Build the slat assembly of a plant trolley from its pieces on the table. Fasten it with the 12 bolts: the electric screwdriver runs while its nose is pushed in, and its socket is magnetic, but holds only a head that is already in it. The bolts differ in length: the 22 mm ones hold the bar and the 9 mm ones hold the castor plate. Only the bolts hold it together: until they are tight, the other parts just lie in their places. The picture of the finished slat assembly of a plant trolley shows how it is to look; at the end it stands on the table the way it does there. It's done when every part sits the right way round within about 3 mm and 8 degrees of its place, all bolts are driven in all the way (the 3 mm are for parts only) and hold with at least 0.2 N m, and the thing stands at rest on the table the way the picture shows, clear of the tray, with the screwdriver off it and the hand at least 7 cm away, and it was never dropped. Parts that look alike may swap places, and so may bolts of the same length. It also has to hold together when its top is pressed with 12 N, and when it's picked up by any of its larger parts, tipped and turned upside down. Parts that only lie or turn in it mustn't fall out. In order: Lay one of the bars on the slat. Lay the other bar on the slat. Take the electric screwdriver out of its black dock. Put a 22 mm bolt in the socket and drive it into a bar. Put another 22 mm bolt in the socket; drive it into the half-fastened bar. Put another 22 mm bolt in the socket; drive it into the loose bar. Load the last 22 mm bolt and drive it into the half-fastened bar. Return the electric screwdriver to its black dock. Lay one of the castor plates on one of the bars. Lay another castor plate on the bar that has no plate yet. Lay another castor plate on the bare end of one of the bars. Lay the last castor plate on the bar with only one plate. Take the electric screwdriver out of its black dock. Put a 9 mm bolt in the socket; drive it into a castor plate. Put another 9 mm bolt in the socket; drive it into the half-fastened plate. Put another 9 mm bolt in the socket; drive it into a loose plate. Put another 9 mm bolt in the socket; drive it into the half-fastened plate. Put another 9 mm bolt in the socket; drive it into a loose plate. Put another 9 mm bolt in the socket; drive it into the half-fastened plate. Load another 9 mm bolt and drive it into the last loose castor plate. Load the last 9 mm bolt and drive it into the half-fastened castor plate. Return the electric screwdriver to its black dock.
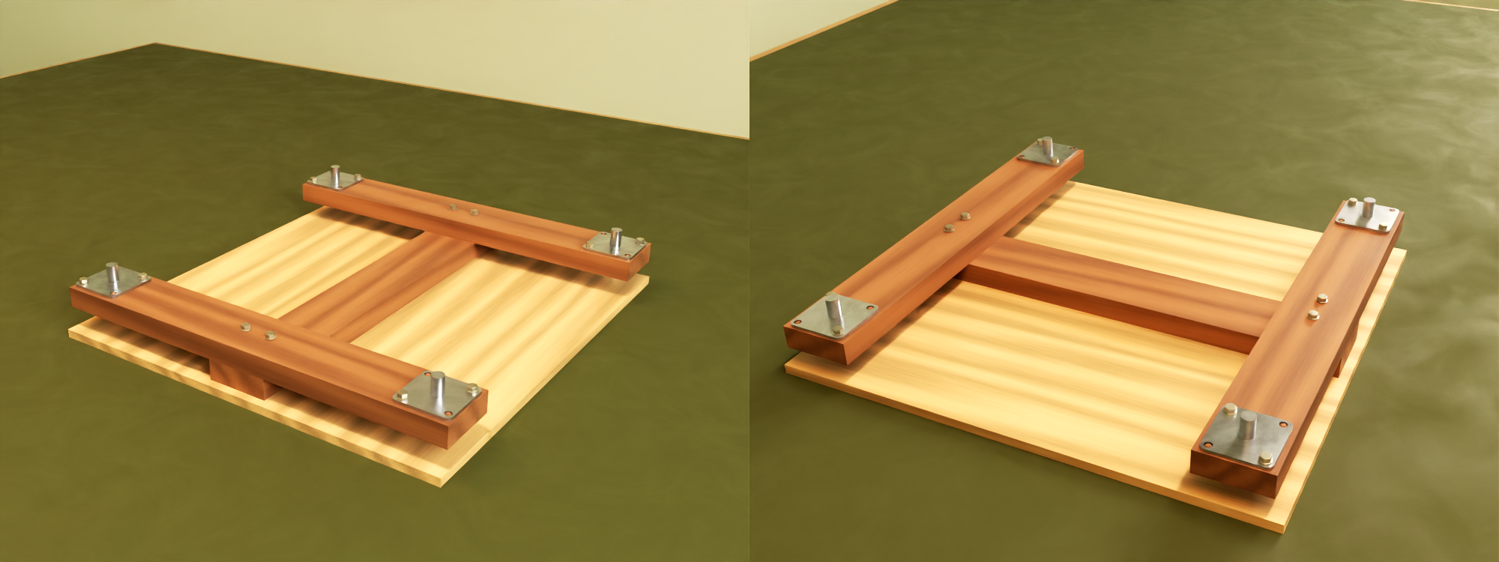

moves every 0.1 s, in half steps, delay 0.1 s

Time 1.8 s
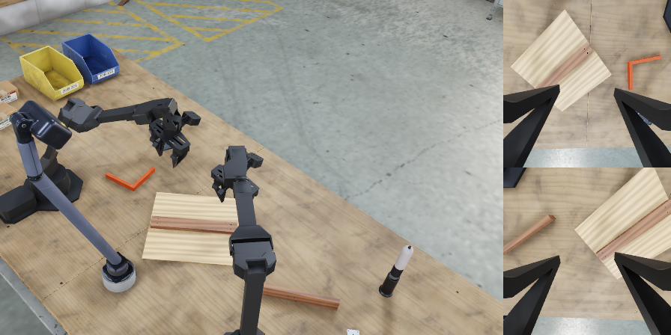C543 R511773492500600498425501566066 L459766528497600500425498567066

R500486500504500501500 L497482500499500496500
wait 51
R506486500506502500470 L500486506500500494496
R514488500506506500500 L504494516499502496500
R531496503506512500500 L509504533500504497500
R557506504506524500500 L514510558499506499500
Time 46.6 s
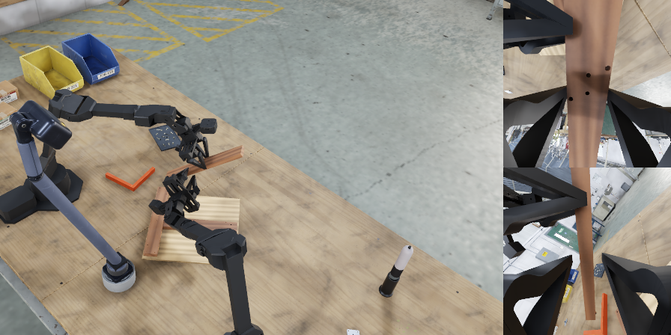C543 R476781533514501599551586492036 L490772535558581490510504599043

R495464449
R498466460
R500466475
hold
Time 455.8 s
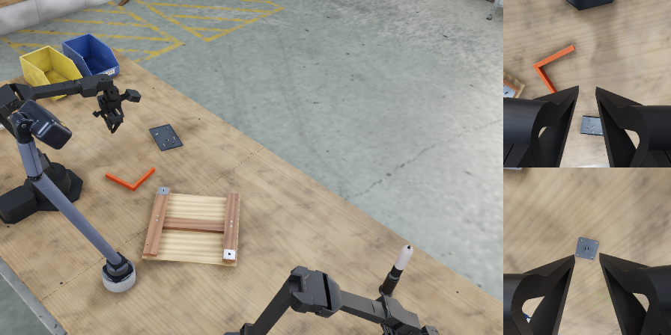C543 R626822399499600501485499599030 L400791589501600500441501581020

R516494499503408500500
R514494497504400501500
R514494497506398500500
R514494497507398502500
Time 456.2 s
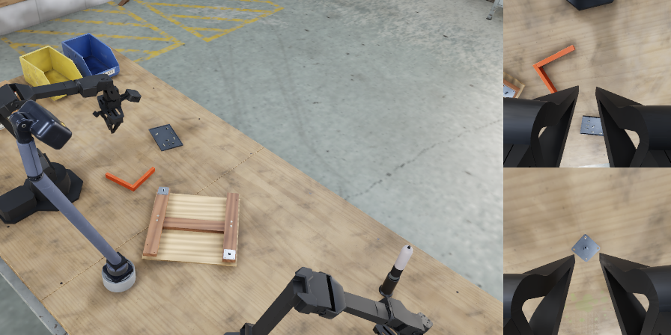C543 R627823399495600502436496577030 L400791589501600500441501581020

R513494496507398502500
R511494497508398500500
R511494497510398499500
R513494496511398500500
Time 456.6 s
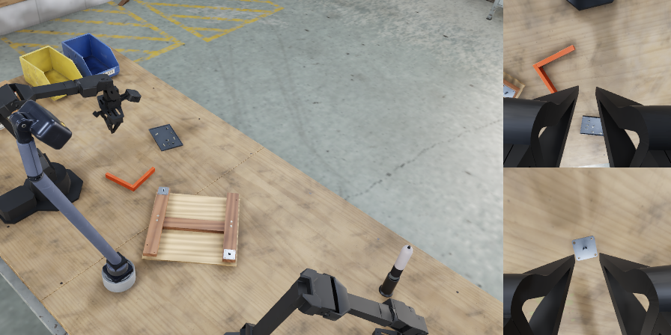C543 R627824399491600502402490518030 L400791589501600500441501581020

R513494496511398500500
R511494495511398500500
R510494496514398500500
R513494496516398499500
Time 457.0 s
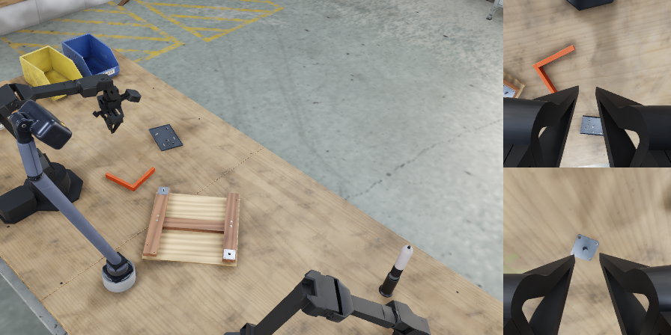C543 R627825399487599503407489466030 L400791589501600500441501581020

R513494496517400500500
R513496496517400500500
R511496497516406499500
R511494497516418499500
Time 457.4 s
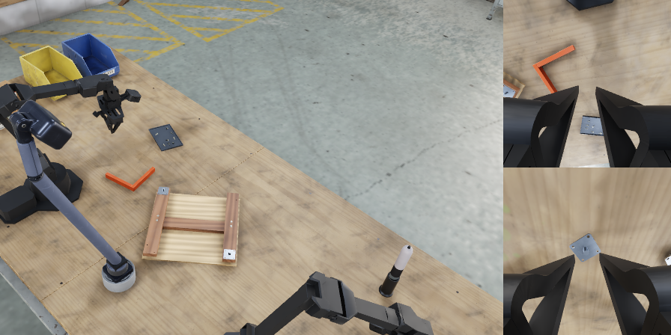C543 R627827399483598503443493418030 L400791589501600500441501581020

R513492499514436497500
R513490499511454497500
R513490499507472496500
R511488497
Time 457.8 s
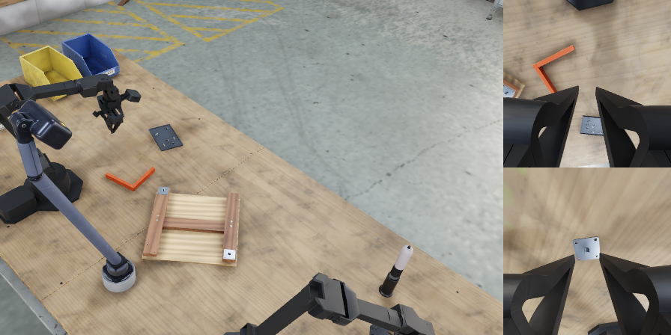C543 R628828399480598504478499402030 L400791589501600500441501581020

hold
hold
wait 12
R511486497501500496490
R507490499
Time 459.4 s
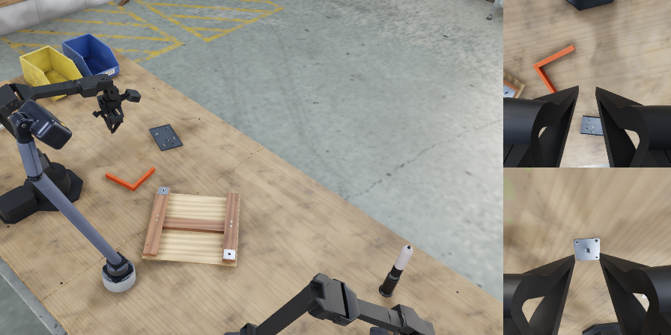C543 R628828399480598504480500402030 L400791589501600500441501581020

R503498500500498497500
R500506503
R497512503499496499500
R497516506
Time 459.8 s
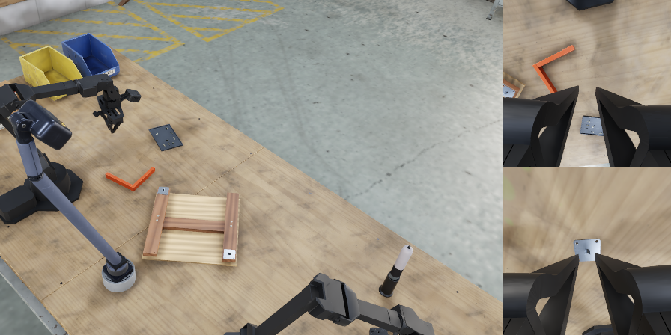C543 R627829399480598504480500402020 L400791589501600500441501581020

R497518506
R498516507
R497514506
hold
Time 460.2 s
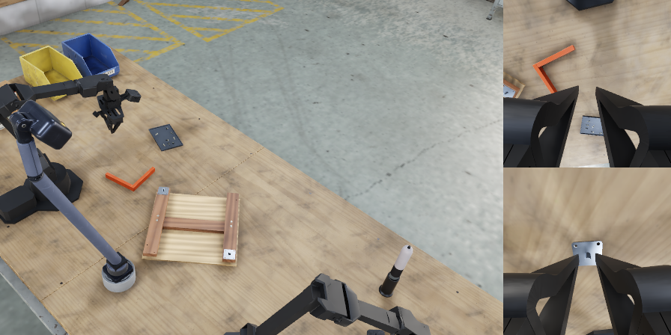C543 R627832399480598503481499402020 L400791589501600500441501581020

R501502504
hold
hold
R503496503500496497480
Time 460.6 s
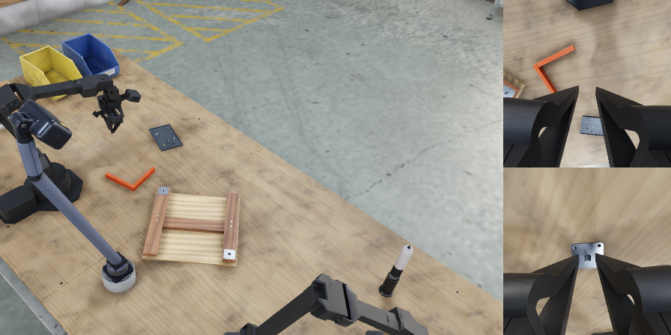C543 R627834399480598503481499402020 L400791589501600500441501581020

hold
hold
hold
R501492504501498499500
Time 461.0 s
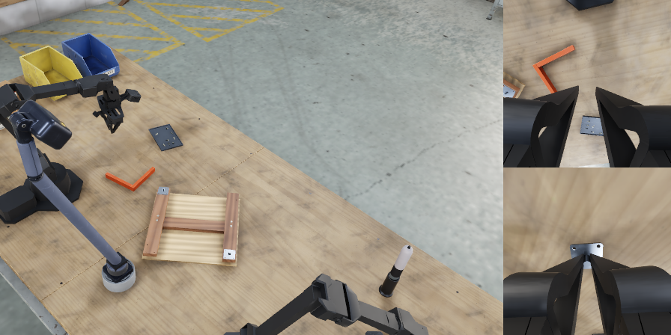C543 R627834399480598503482499402007 L400791589501600500441501581020

R504490504
R508484503501500496500
R508480503
hold
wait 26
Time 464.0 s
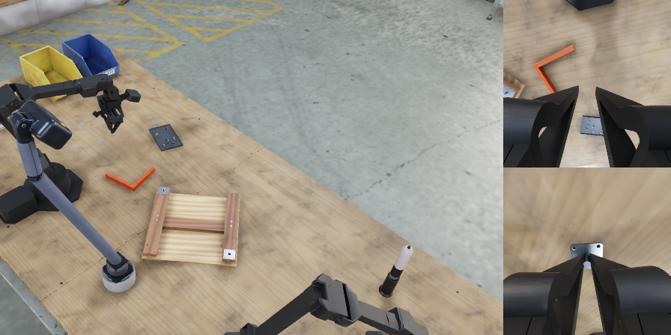C543 R626834399480598503481500402007 L400791589501600500441501581020

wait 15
R513478502500500492500
R517470503
R518458505
R517442506
R515426507499500490500
R515406510
R518392519497502486500
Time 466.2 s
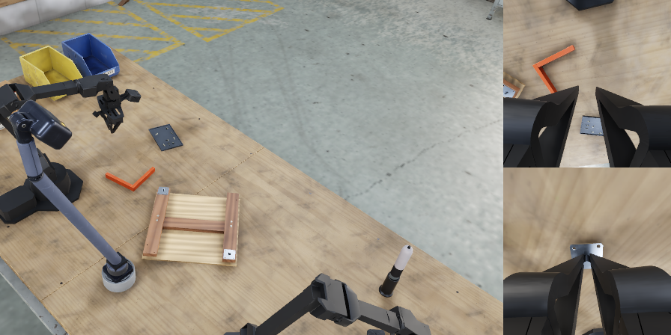C543 R627830400479598503481499402007 L400791589501600500441501581020

R525382534497506483500
R533376554498510480500
R540372579496514476500
R539370598496518473500
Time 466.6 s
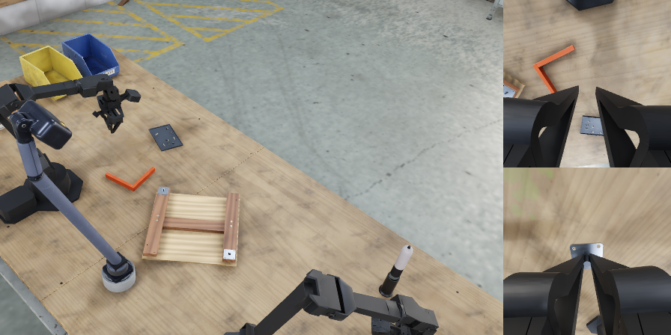C543 R628818403483598502478499403007 L400791589501600500441501581020

R535370611499520470500
R526372619502520470500
R518376622505522470500
R508376623508522470500
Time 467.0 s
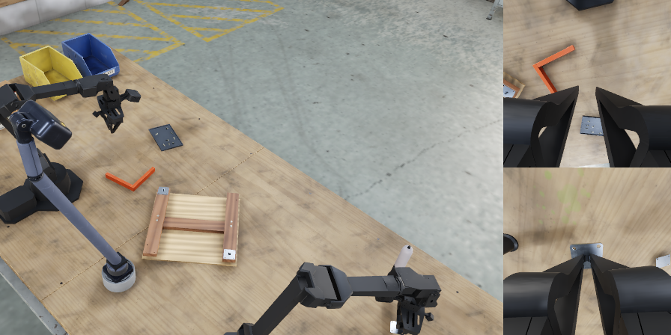C543 R633803419493600502466499406007 L400791589501600500441501581020

R498372622510522470500
R489368616512522472500
R480368611515522472500
R471368608516522473500
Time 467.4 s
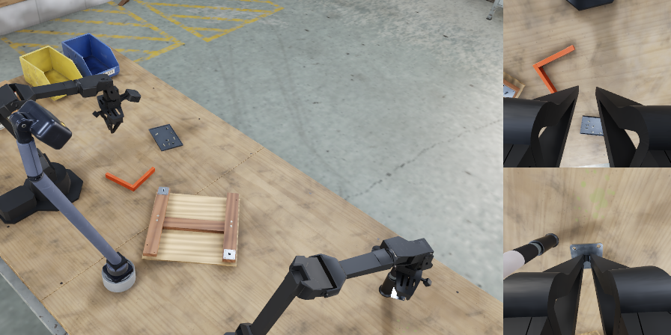C543 R633787440505600505452507413007 L400791589501600500441501581020

R464366610520520475500
R457366608522520476500
R451366602524520479500
R443366597526520481500
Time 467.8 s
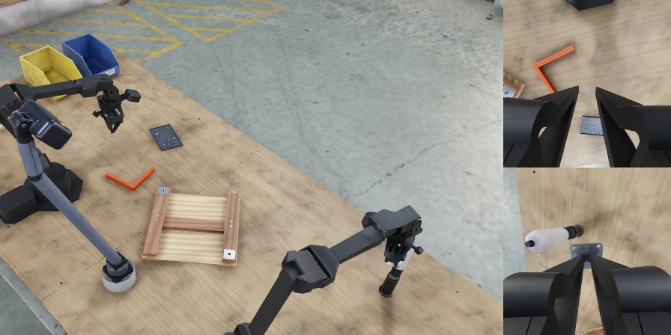C543 R628772458515598512442518421007 L400791589501600500441501581020

R433366589527520482500
R423366585529520484500
R414368578531518486500
R411382575531518489500
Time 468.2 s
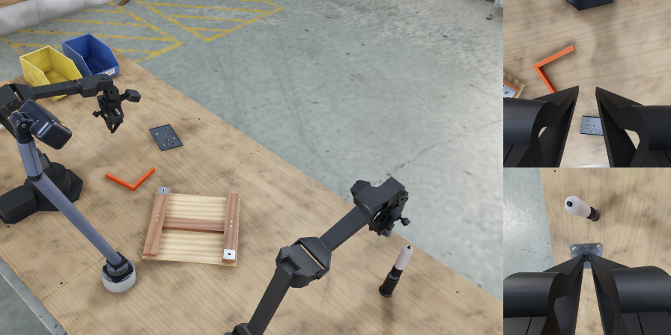C543 R619757473522595520434530431007 L400791589501600500441501581020

R412412579528518495500
R418446588524518502500
R427476598523518506500
R433504606518518510500
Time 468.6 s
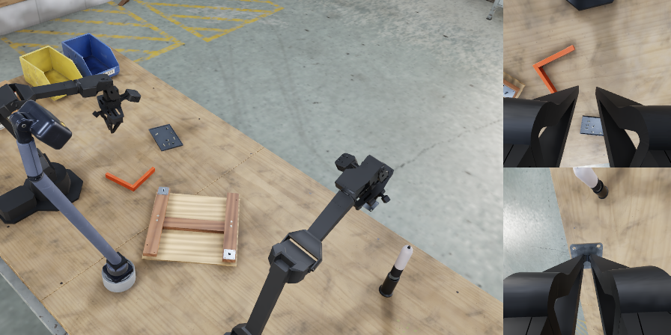C543 R607748484525592529427538442007 L400791589501600500441501581020

R434528613512518513500
R430540615511518514500
R427548612511516514500
R426550608508516514500
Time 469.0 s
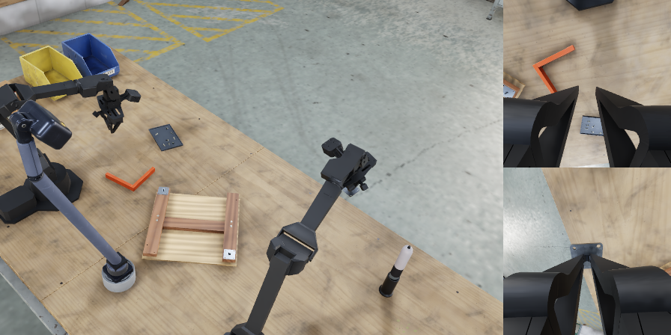C543 R597754501520593532418534454007 L400791589501600500441501581020

R420548602508518514500
R415548599507518516500
R408546597507518513500
R405548594507516513500
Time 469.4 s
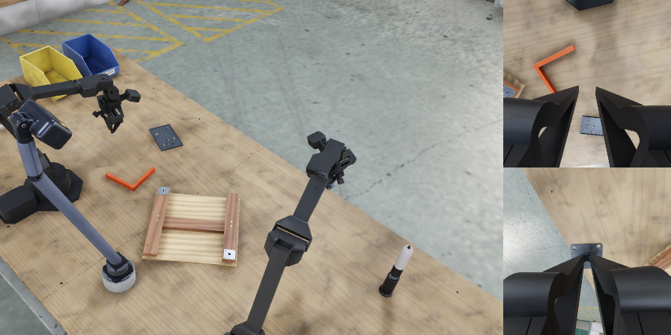C543 R583766520514594531410525465007 L400791589501600500441501581020

R398548587507516513500
R395546581507516513500
R392546579505518511500
R388546574504516513500
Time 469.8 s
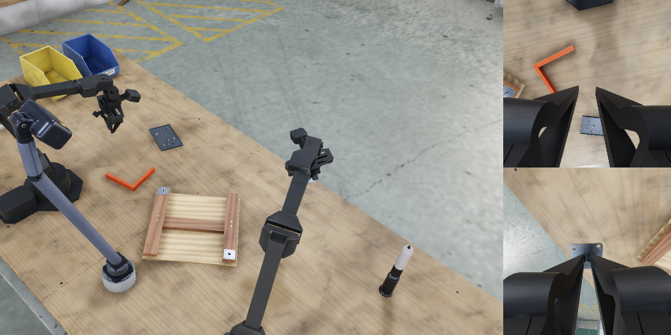C543 R568778533509595530405517475007 L400791589501600500441501581020

R384548567503516511500
R381548559503516511500
R380550551503518511500
R376552547504518510500
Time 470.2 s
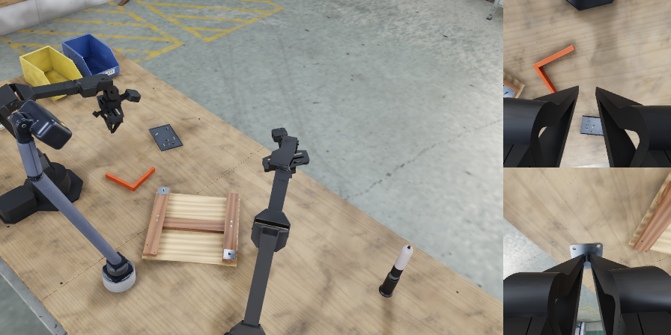C543 R552788542505596527402510484007 L400791589501600500441501581020

R375552540504516510500
R373552533503516509500
R378558526498516510500
R388562519498514510500
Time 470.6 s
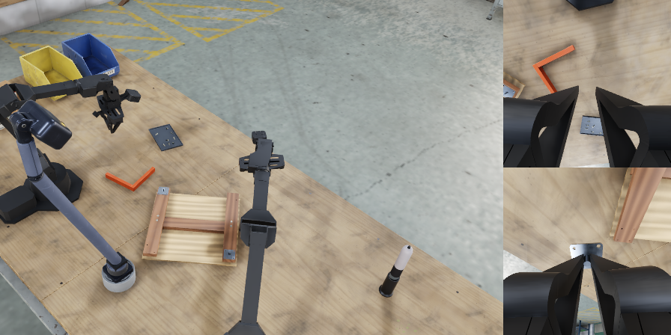C543 R533799549502596527400504494007 L400791589501600500441501581020

R406562515498512507500
R428550511503510506500
R452532508504508504500
R472510508508504503500
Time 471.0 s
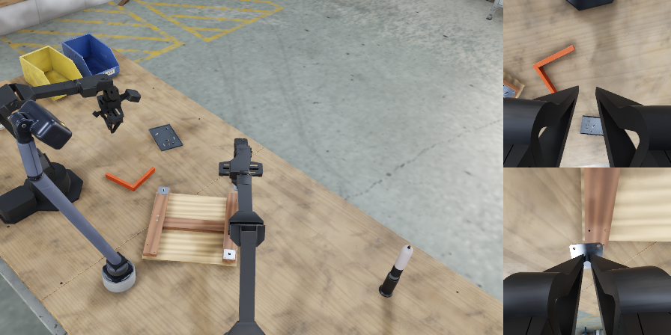C543 R515814551500597523400499502007 L400791589501600500441501581020

R486496508
R494488508
R494478508
hold
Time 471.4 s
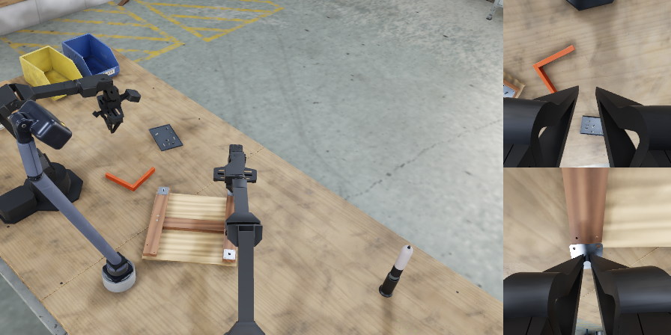C543 R513819551499597523400498503007 L400791589501600500441501581020

R494470506
hold
hold
hold
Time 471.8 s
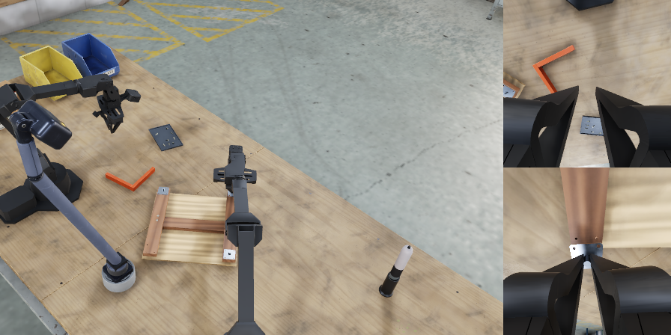C543 R513820551499597523400498503007 L400791589501600500441501581020

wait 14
R496478504506502500500
R494496503501500501500
R496502501500500500500
R497502503
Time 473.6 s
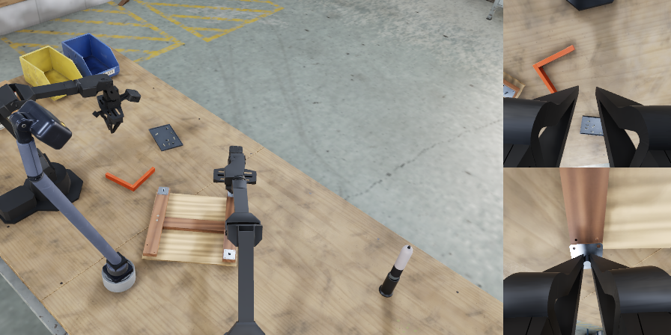C543 R513820551499597523400498504007 L400791589501600500441501581020

R497496506
R496490507504502501500
R497488508
R498490507
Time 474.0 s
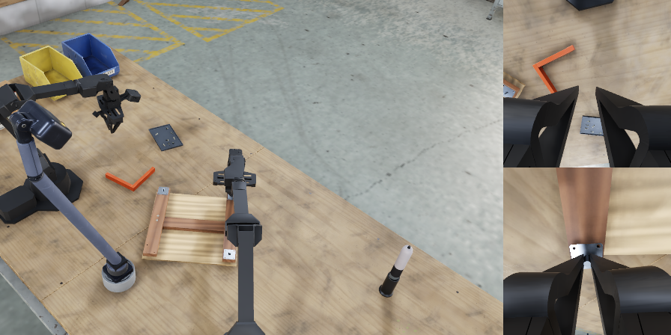C543 R513824551499598521400499504007 L400791589501600500441501581020

R500490506504502501500
R501492504
R501494501
R501496501501502501500
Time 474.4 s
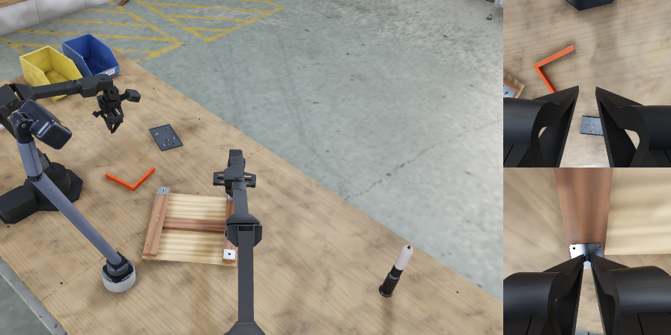C543 R513825551499598521400498505007 L400791589501600500441501581020

R500498500
R500502500
R500504500
R500506500500502500500
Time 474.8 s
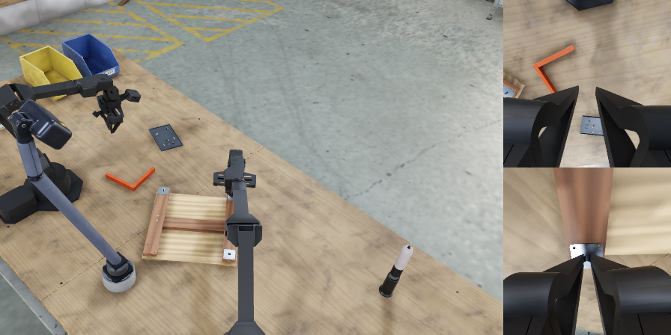C543 R514825551499598522400498505007 L400791589501600500441501581020

R501508499
hold
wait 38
R501508499499502501514
hold
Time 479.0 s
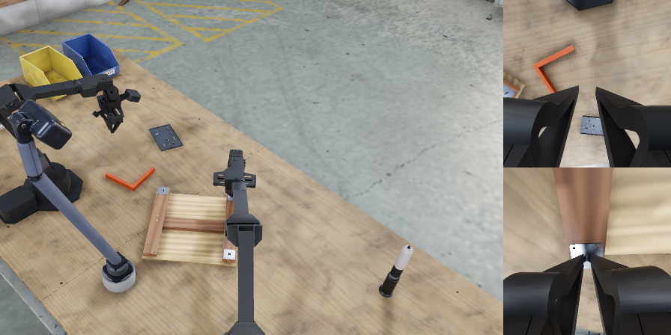C543 R514825551499598522400498505007 L400791589501600500441501581020

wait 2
R489496500500498500500
R490478501504498501500
R489462503507498502500
R486450505508498500500
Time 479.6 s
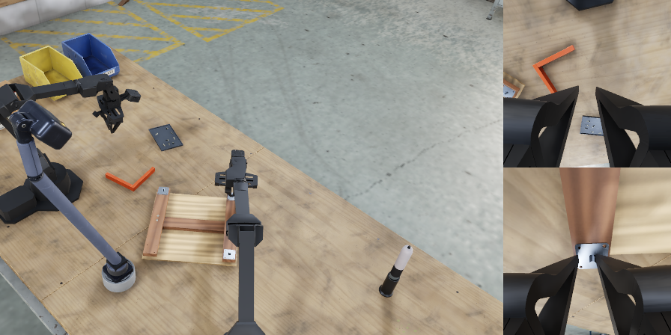C543 R515825551499598522400498506021 L400791589501600500441501581020

R486432505510498502500
R486412503
R496388504511498500533
R517370503513502502500
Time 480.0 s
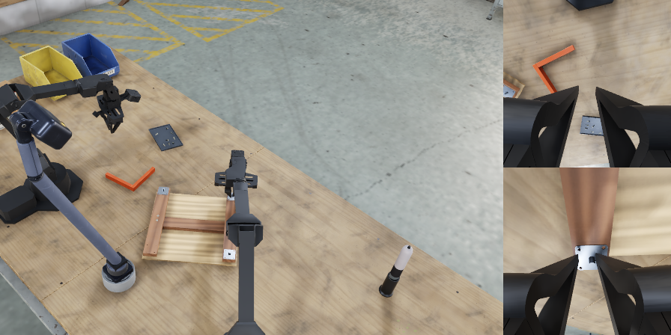C543 R514824550499598520400498506021 L400791589501600500441501581020

R547370499513506502500
R579384493511512500500
R612398489511520500500
R636408486510524499500
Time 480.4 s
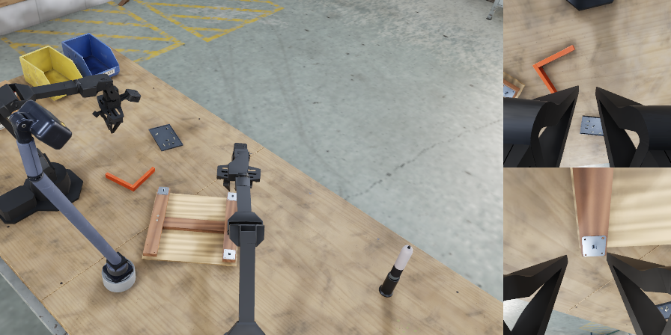C543 R518814549500598520400498508052 L400791589501600500441501581020

R646418479508526500500
R649422467507526499500
R648422458508526500500
R647422450510528499500
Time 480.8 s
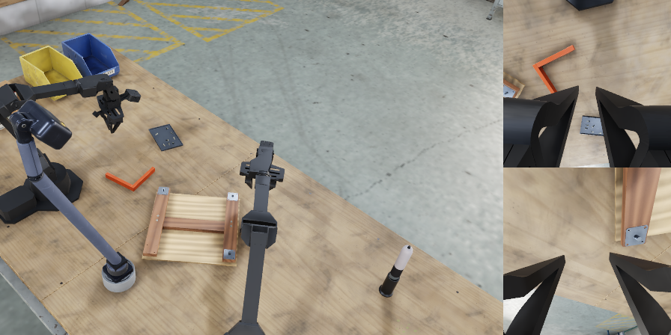C543 R542807545503598520403498523054 L400791589502600500441501581020

R642424446510528499500
R638428442509528497500
R631432435509528497500
R627434427509528497500
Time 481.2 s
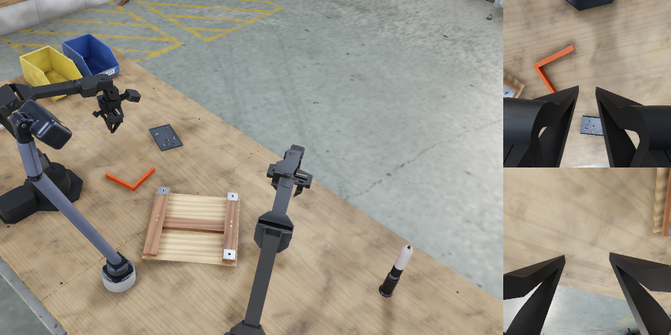C543 R565803536506598519408498538054 L400791589502600500441501581020

R625436419509528497500
R623438412507528496500
R621438403507528496500
R618438398507528496500
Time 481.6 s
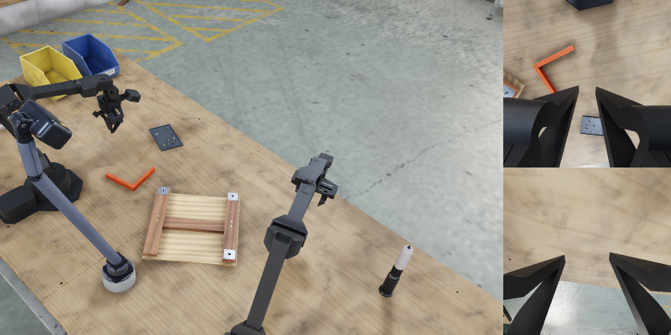C543 R582800525508598518414498550054 L400791589502600500441501581020

R612438392507528496500
R607440389507530496500
R598442383507530496500
R589446376506530494500
